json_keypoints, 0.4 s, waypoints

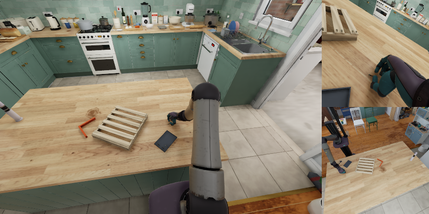R 626 -8 8, -3 25 -97, 96 27 4, 2, tips 17 34 106, 19 59 108, 6 44 74, -10 40 66, -21 39 60. Base. Camera 24 143 808, 70 -9 -71, -13 -99 0
{"arm": {"points": [629.9, -38.1, 123.8, 615.7, -11.1, 7.2, 636.9, -5.2, 8.0], "thumb": [17.1, 34.4, 106.0], "index": [18.6, 59.4, 108.0], "middle": [6.3, 43.5, 73.8], "ring": [-9.5, 39.8, 66.0], "little": [-21.5, 38.8, 59.8]}, "base": [0.0, 0.0, 0.000]}

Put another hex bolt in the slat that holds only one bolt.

{"arm": {"points": [632.5, -54.5, 119.0, 615.3, -13.3, 7.1, 636.7, -8.1, 7.8], "thumb": [17.1, 34.5, 106.0], "index": [18.6, 59.5, 107.9], "middle": [6.3, 43.6, 73.9], "ring": [-9.5, 39.8, 66.1], "little": [-21.4, 38.4, 59.3]}}
